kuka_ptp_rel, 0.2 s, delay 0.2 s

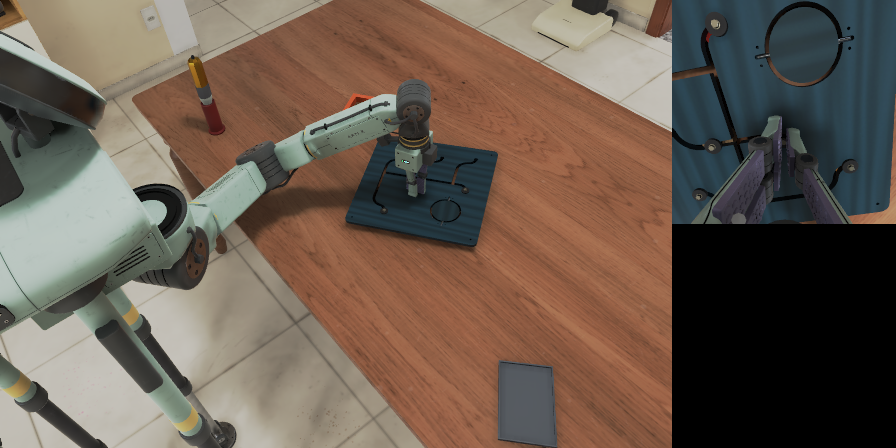R joints -40 68 63 92 -67 -115 25, 779 0 45, 0 0 -100, -91 -41 0, 4. Torso joints 610. Base. Camera 178 -699 1014, 31 57 -76, 80 -58 -11

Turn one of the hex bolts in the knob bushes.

PTP_REL {A1 -0.08, A2 -0.35, A3 0.26, A4 -0.06, A5 0.34, A6 0.29, A7 0.17}
GRIP(0.2)
